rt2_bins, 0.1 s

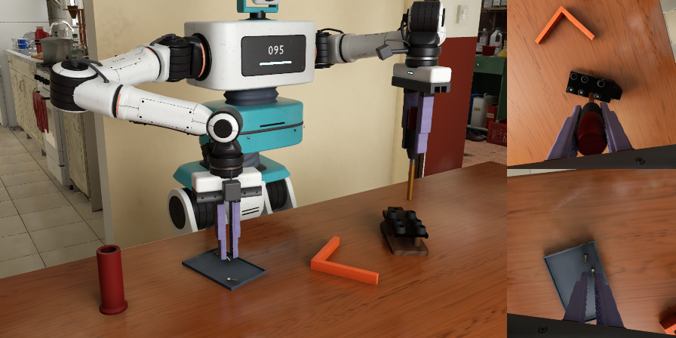R 394 -305 27, 1 0 -100, 29 96 0, 12. L 528 79 219, 0 0 -100, -96 26 0, 32. Base. Camera 1189 -802 480, -78 55 -29, 58 82 0

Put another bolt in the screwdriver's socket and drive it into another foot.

0 128 128 126 128 128 129 230 128 128 128 128 128 128 211 128 128 128
